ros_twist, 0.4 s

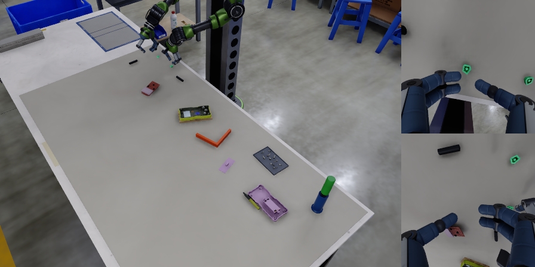R 458 -19 881, 15 10 -98, -99 0 -15, 34, tips 0 -26 130, 12 25 131, -12 25 130. L 328 42 791, 0 -4 -100, 21 -98 4, 22, tips 0 20 129, 12 -19 130, -12 -19 130. Base. Camera 1226 1579 1995, -41 -56 -73, -81 59 0

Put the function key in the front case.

right_twist: {linear: {x: 0.000, y: 0.000, z: 0.000}, angular: {x: 0.00, y: 0.00, z: 0.00}}
right_gripper: {position: 0.033}
right_thumb: {thumb_x: 0.000, thumb_y: 0.000, thumb_z: 0.000}
right_index: {index_x: 0.000, index_y: 0.000, index_z: 0.000}
right_middle: {middle_x: 0.000, middle_y: 0.000, middle_z: 0.000}
left_twist: {linear: {x: 0.005, y: 0.007, z: -0.027}, angular: {x: 0.00, y: -0.02, z: 0.02}}
left_gripper: {position: 0.022}
left_thumb: {thumb_x: 0.000, thumb_y: 0.000, thumb_z: 0.000}
left_index: {index_x: 0.000, index_y: 0.000, index_z: 0.000}
left_middle: {middle_x: 0.000, middle_y: 0.000, middle_z: 0.000}
cmd_vel: {linear: {x: 0.000, y: 0.000}, angular: {z: 0.000}}
